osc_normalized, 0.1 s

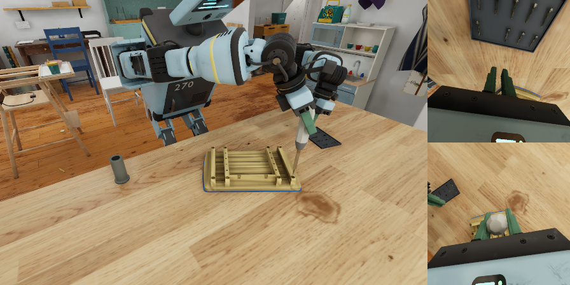R 728 0 220, 29 41 -87, 82 -58 0, 30. L 572 248 68, -7 -30 -95, 96 -29 2, 12. Base. Camera 1020 -490 506, -70 46 -55, 56 83 -1

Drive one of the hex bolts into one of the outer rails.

[0.001, -0.001, -0.015, 0.000, 0.000, 0.000, 1.00, 0.021, 0.068, -0.012, 0.102, -0.024, -0.014, 0.78, 0.000, 0.000, 0.000]
